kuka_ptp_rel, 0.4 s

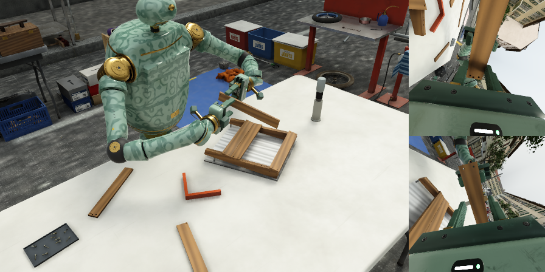R joints 51 38 -45 102 147 -56 43, 492 -34 233, -1 100 1, 18 0 98, 50. L joints 56 45 -58 113 148 -40 36, 448 12 240, 0 -100 0, 18 0 98, 37. Torso joints 250. Base. Camera 1123 -991 893, -52 64 -57, 80 59 -6

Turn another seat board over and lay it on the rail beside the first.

R: PTP_REL {A1 0.73, A2 -1.85, A3 -1.58, A4 0.29, A5 -3.03, A6 2.65, A7 0.89}
L: GRIP(27.5)
